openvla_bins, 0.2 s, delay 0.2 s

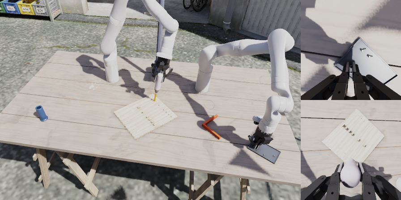R 56 -135 1340, -21 90 39, -97 -25 6, 35. L 575 244 1193, 0 73 68, 100 -1 1, 6. Camera 1017, 0 -73 -68

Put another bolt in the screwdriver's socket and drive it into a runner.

137 131 128 130 120 138 76 129 122 122 128 128 128 0
